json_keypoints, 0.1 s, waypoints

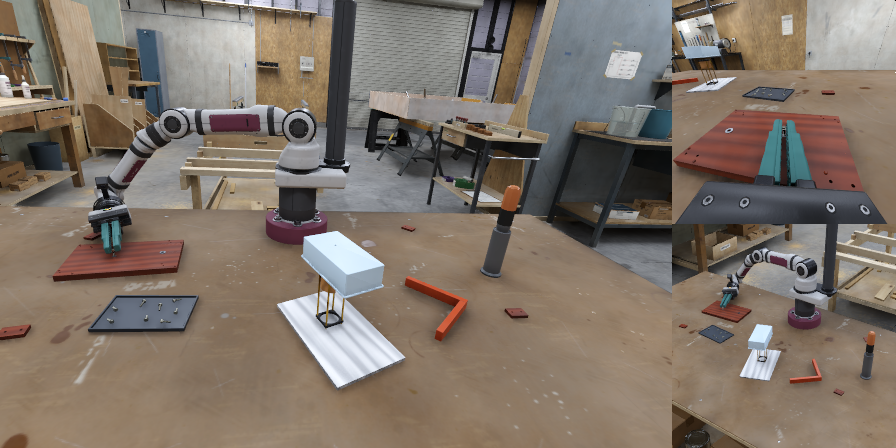R 158 -409 33, 91 36 -19, 34 -93 -15, 6. Camera 910 -54 407, -91 16 -38, 15 99 7
{"arm": {"points": [48.6, -452.2, 55.3, 153.8, -396.7, 34.9, 162.5, -420.6, 31.0]}}

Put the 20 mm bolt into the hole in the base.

{"arm": {"points": [48.9, -452.7, 56.6, 153.1, -394.8, 36.2, 163.3, -422.5, 31.5]}}
